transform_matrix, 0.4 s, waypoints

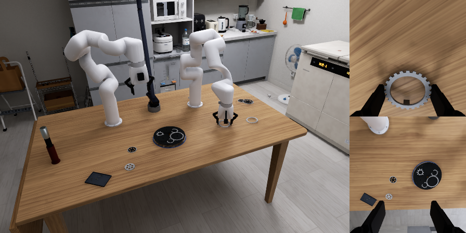R 357 -165 349, -1 1 -100, 2 100 1, 82. L 418 382 25, -10 6 -99, -50 -87 0, 82. Camera 1560 -420 902, -80 30 -52, 37 93 -3
right matrix: -1.000 0.020 -0.010 0.357 0.020 1.000 0.011 -0.165 0.010 0.011 -1.000 0.349; gripper: 0.082
left matrix: 0.860 -0.499 -0.102 0.418 -0.495 -0.866 0.064 0.382 -0.120 -0.005 -0.993 0.025; gripper: 0.082

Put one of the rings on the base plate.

right matrix: -0.950 0.295 -0.106 0.382 0.273 0.945 0.179 -0.149 0.153 0.141 -0.978 0.330; gripper: 0.028
left matrix: 0.939 -0.321 -0.124 0.420 -0.327 -0.945 -0.032 0.364 -0.106 0.071 -0.992 0.063; gripper: 0.075
